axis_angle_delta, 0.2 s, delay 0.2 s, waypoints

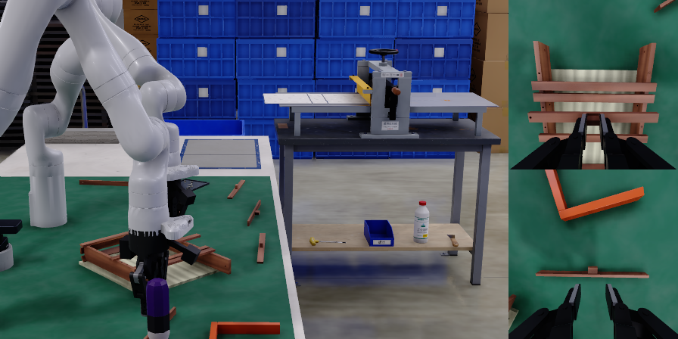R 418 -372 76, 0 0 -100, -28 -96 0, 36. L 417 -57 103, 0 0 -100, -73 -68 0, 17. Camera 585 -1731 669, 2 97 -24, 100 -2 0

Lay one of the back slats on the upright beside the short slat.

right position: 0.0 0.1 0.0; rotation: -0.57 -0.23 0.79 0.2; gripper: 3.7
left position: 0.0 -0.1 -0.3; rotation: 0.09 -0.11 -0.99 0.4; gripper: 1.2
